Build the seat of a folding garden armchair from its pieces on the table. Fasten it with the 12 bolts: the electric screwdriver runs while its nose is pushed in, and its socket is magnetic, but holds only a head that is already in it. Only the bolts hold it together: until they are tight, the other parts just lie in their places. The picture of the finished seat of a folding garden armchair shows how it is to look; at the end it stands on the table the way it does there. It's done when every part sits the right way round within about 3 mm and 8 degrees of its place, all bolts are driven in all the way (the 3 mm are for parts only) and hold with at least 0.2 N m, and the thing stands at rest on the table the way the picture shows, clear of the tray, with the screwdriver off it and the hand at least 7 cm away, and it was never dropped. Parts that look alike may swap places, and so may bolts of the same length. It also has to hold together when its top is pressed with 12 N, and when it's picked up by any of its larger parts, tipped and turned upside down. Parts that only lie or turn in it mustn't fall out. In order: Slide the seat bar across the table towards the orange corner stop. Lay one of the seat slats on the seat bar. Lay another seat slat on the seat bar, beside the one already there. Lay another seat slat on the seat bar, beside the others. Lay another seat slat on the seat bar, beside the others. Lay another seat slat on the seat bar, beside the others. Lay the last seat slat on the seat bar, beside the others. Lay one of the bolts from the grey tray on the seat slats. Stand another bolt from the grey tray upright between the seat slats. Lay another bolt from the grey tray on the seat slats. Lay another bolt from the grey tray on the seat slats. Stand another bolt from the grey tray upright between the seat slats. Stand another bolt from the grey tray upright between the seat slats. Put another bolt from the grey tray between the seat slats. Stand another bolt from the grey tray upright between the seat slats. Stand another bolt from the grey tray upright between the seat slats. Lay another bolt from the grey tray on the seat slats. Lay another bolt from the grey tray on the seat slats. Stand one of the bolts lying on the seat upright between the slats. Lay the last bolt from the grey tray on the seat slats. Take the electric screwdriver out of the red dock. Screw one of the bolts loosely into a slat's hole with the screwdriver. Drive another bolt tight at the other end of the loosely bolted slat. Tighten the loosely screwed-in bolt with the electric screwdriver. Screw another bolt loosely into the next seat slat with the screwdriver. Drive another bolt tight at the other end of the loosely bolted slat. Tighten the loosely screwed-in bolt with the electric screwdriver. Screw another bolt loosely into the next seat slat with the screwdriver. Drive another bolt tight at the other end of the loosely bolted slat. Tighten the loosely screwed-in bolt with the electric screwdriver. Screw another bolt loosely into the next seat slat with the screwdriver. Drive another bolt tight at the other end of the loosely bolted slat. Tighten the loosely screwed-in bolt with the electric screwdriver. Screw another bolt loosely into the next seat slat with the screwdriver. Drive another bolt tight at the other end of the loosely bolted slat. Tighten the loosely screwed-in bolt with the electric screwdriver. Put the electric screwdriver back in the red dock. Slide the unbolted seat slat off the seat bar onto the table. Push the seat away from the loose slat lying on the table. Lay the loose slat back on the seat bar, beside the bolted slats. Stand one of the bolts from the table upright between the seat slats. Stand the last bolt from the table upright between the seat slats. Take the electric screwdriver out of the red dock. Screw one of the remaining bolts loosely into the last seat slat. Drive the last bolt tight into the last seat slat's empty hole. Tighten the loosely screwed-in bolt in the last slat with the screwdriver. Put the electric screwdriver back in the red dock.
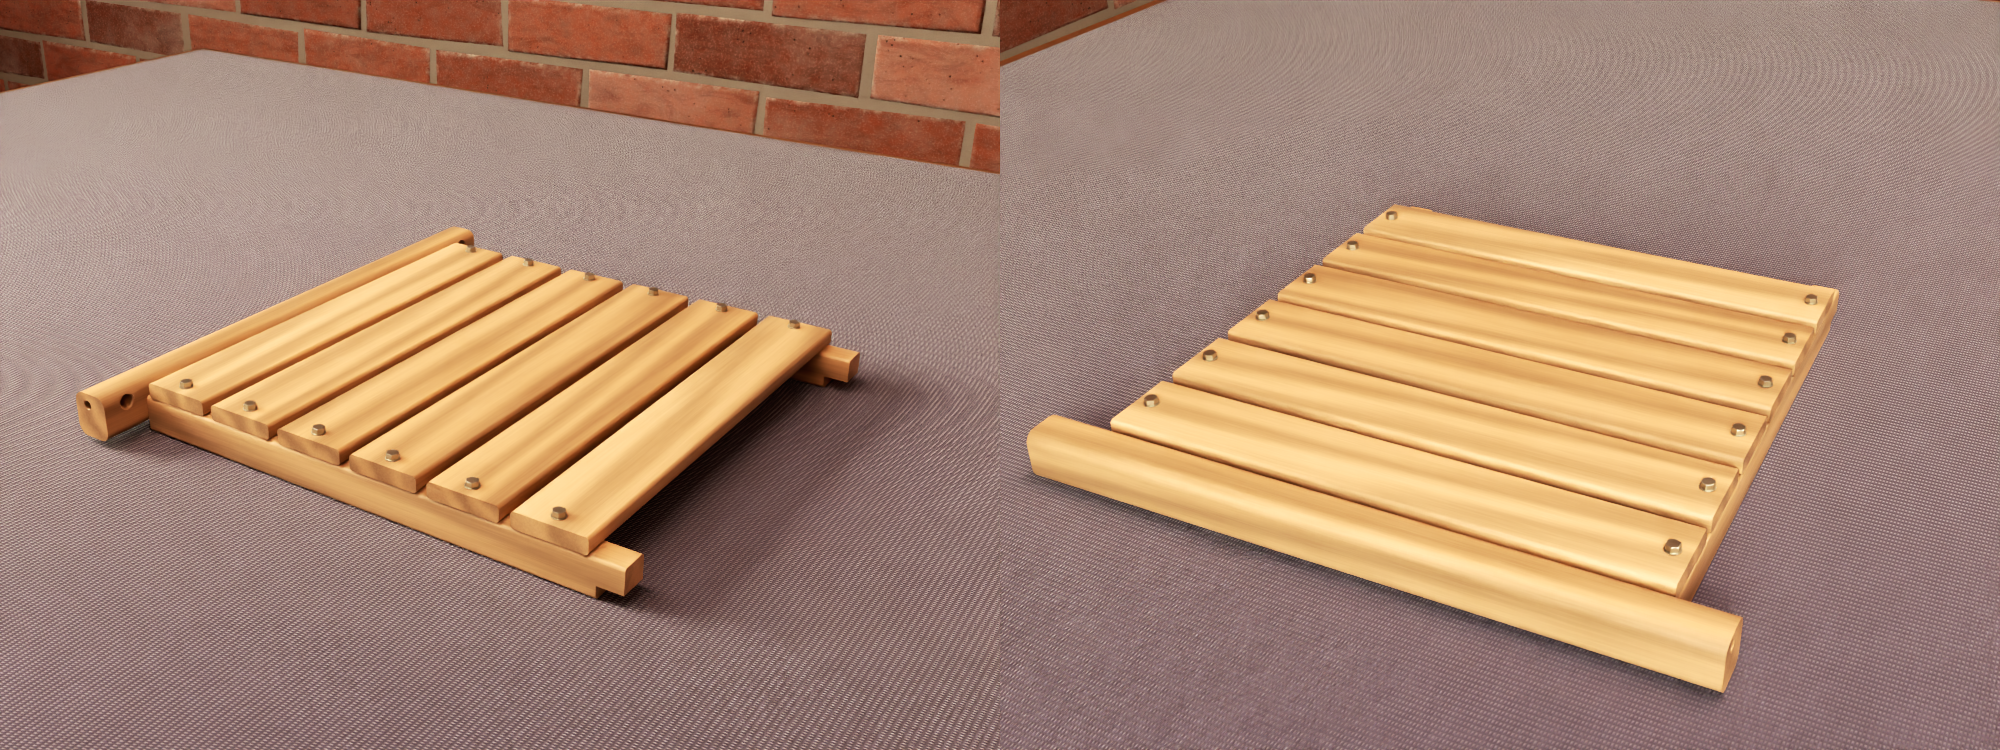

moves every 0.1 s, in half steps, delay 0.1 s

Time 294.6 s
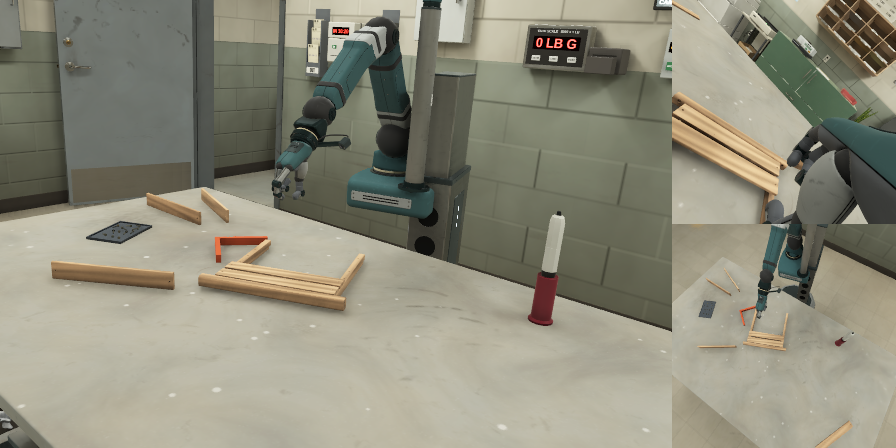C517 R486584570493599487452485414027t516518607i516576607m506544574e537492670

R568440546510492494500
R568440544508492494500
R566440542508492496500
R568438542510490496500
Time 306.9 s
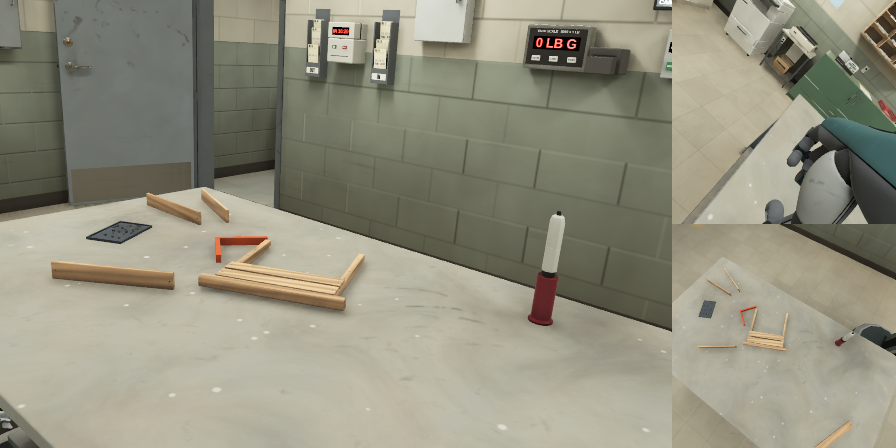C517 R704554448500600500436500423027t516518607i516576607m506544574e775482538

R482498522500506500500 B474501456
R484498522500506500500 B471501451
R486500520500506500500 B468502446
R486500520500506500500 B465502439
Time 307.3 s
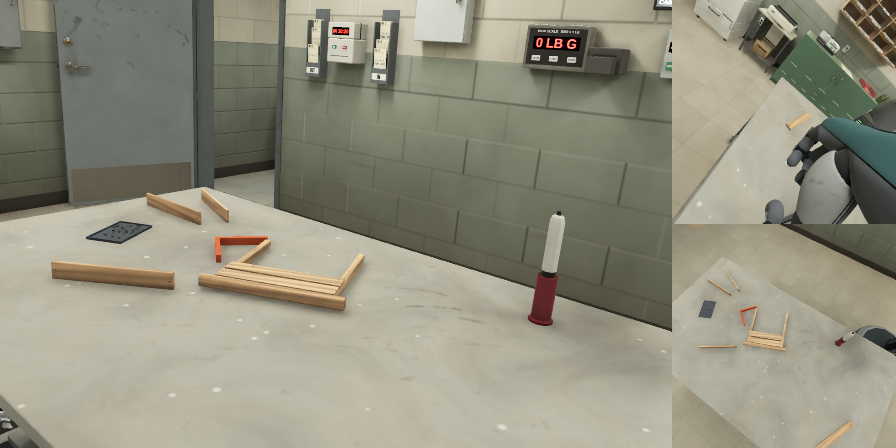C517 R699554455500600500424500435027t516518607i516576607m506544574e784482533

R488500522500506500500 B461502435
R492500520 B459503431
R494500520500504500500 B456503425
R492500520500504500500 B454503423
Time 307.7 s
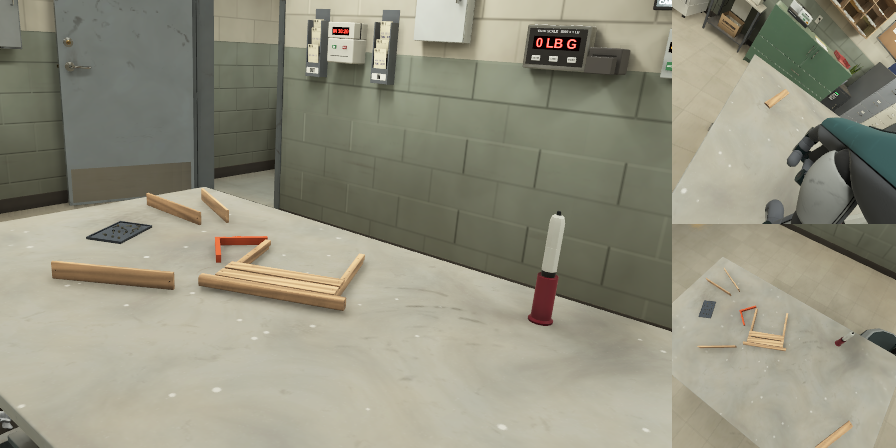C517 R696554466500600500411500454027t516518607i516576607m506544574e796482523

R496500516500504500500 B452503420
R498500514 B451504416
R498500516500502500500 B450504414
R498500514500502500500 B449504413
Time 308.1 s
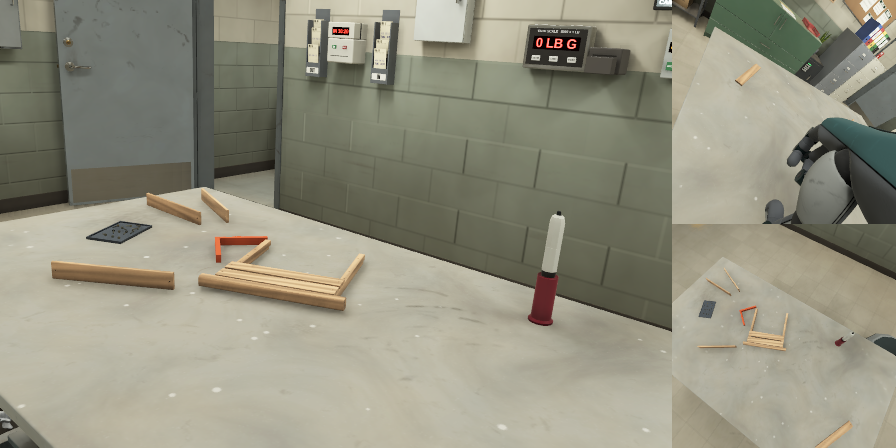C517 R697554479500600500402500481027t516518607i516576607m506544574e810482501

R498500508500502500500 B449505413
R500500506 B448505411
B448505413
R500500500 B449505415
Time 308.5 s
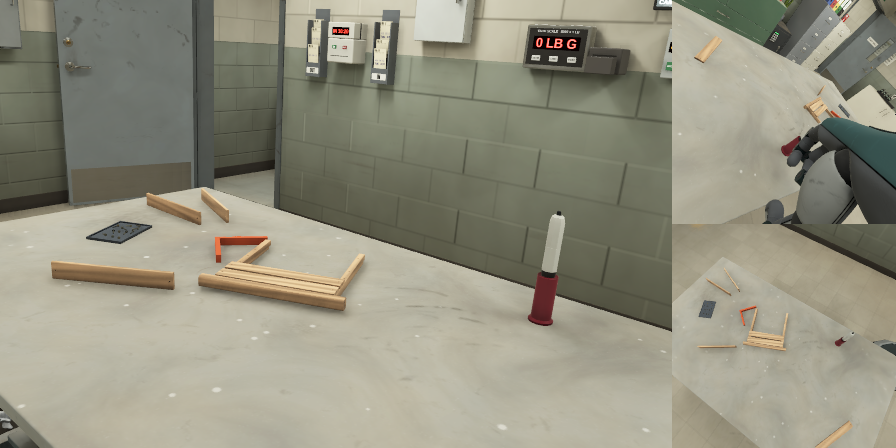C517 R700554488500600500400500505027t516518607i516576607m506544574e815482485

R498500498 B450504416
R498500498 B451504418
R498500494500498500500 B452504419
R498500496 B454504421
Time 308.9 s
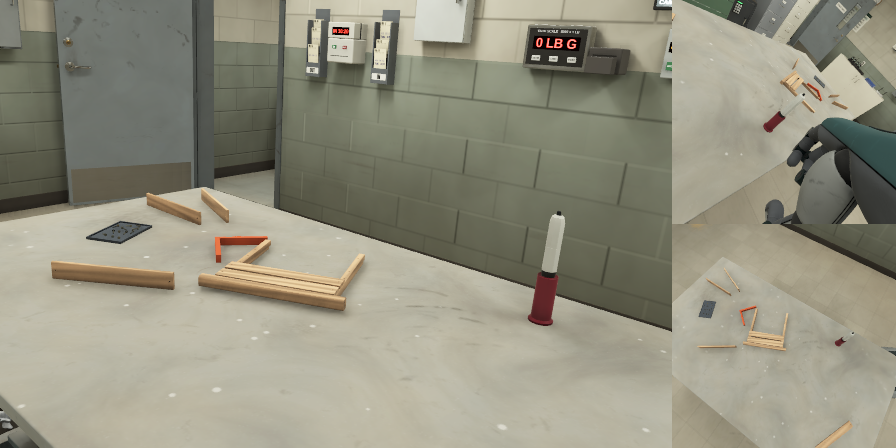C517 R706554494500600500404500529027t516518607i516576607m506544574e817482464

R494500494500498500500 B456504426
R492500490500496500500 B459503431
R490500488500496500500 B461503436
R488500486500496500500 B464503440
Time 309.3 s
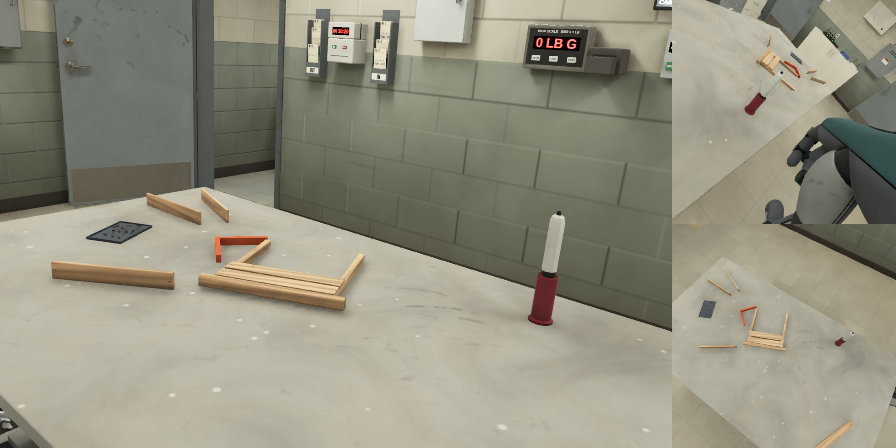C517 R712554498500600500413500550027t516518607i516576607m506544574e812482441

R488500486500496500500 B468503445
R486500486500496500500 B471502453
R484500484500494500500 B475502460
R480500480500494500500 B478502466
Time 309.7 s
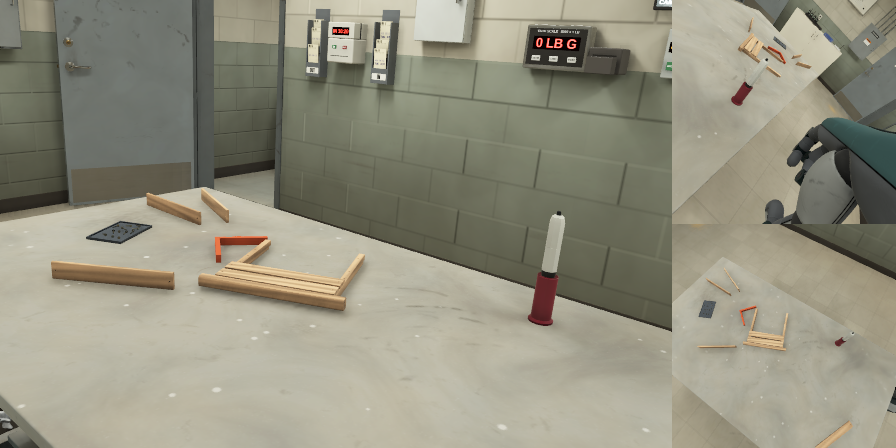C517 R714554498500600500420500560027t516518607i516576607m506544574e808482432

R482500482500494500500 B482502471
R482500482500494500500 B486501479
R480500480500494500500 B491501486
R482500482500494500500 B495501491
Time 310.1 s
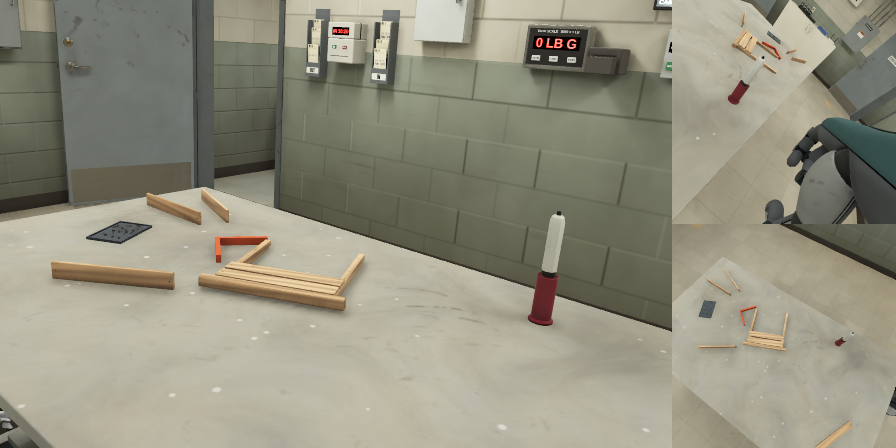C517 R712554496501600500422500563027t516518607i516576607m506544574e803482426

R484500482500494500500 B497501495
R486500484500496500500 B496501497
R488500488500496500500 B491501498
R492500492 B484501500
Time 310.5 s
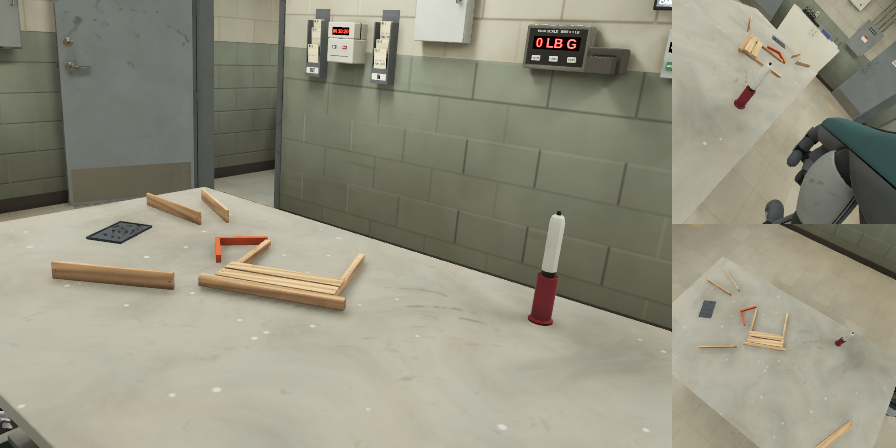C517 R709554492500600500421500561027t516518607i516576607m506544574e802482424

R492500492 B478501503
R492498490500498500500 B472501506
R492498490 B467500508
R492500490500498500500 B461500511
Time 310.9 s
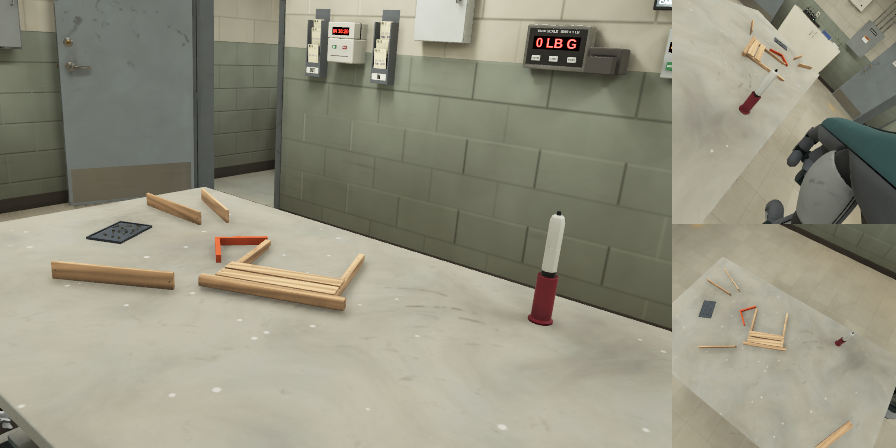C517 R702554485501600500421500561027t516518607i516576607m506544574e794482415

R494500492500498500500 B456500511
B451499510
B446499510
R500500498 B442499509
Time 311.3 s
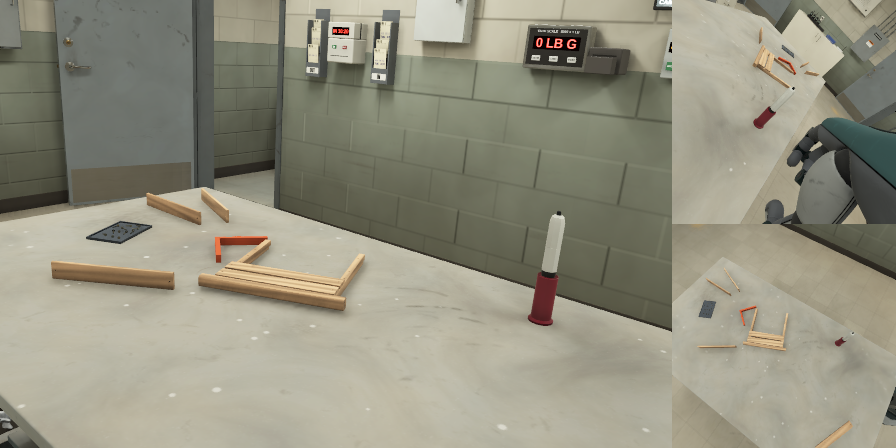C517 R688554469500600500420500559027t516518607i516576607m506544574e780482401

R502500498 B438499507
R504500500 B435498507
R504500502 B431498506
B429498505
